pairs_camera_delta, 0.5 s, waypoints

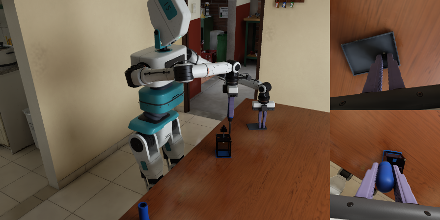R 351 17 1638, 5 91 41, -9 41 -91, 32. L 614 101 1949, 5 91 41, 99 0 -13, 11. Base. Camera 1700, -5 -91 -41

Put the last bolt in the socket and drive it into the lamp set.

R: position x=+0 y=-1 z=+0 rotation rx=+0.0 ry=+0.0 rz=+0.1 grip=-10 | L: position x=-1 y=+1 z=+1 rotation rx=+0.0 ry=-0.1 rz=-0.1 grip=-10 | base forward=+0 left=+0 turn_left=+0.0
